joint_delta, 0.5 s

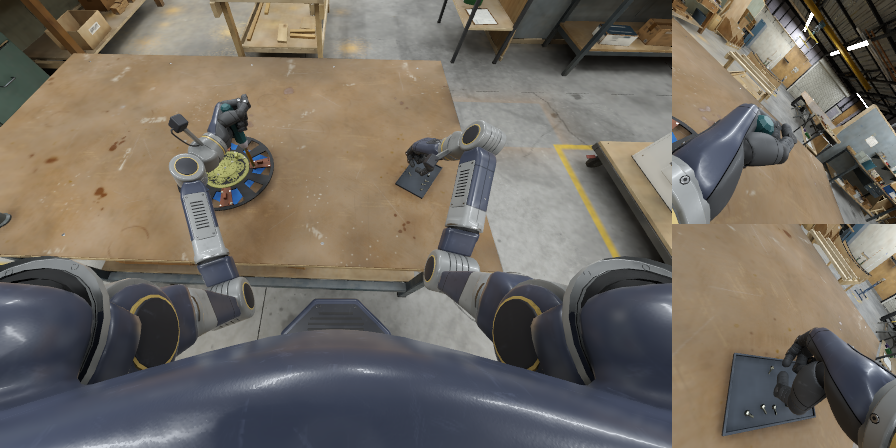R joints 16 31 -1 80 25 -83 -41, 570 -252 783, 0 0 -100, 88 48 0, 0, tips 18 36 107, 19 59 108, 6 43 74, -10 40 65, -21 39 60. L joints 17 19 3 89 72 -45 20, 622 208 964, 51 -86 -4, -86 -51 -7, 0, tips 35 -65 102, 20 -41 66, 5 -39 66, -9 -34 62, -22 -32 59. Torso joints 510. Base. Head 0 64. Camera 95 0 1350, 44 0 -90, 0 -100 0

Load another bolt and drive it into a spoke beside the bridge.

R499501500498499501501499i501500501m500500500r500500500l500500500 L500494502483522504468500t499498500i500495491m499494490r499489494l499490490 B500500500 E499500
